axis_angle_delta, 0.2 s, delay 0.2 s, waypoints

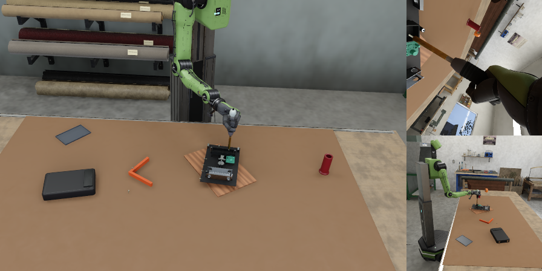R 634 -277 993, 77 -63 -10, 63 78 -2, 0, tips 35 63 103, 19 37 68, 5 37 67, -9 34 61. Base. Camera 1659 -1142 1953, -65 46 -60, 55 84 4

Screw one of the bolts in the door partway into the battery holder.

position: 0.0 -0.1 -0.9; rotation: 0.57 0.75 -0.34 0.3; thumb: -0.1 0.1 0.0; index: 0.1 0.7 -1.1; middle: 0.0 0.8 -1.0; ring: -0.1 1.0 -0.7
base: 0.0 0.0 0.0
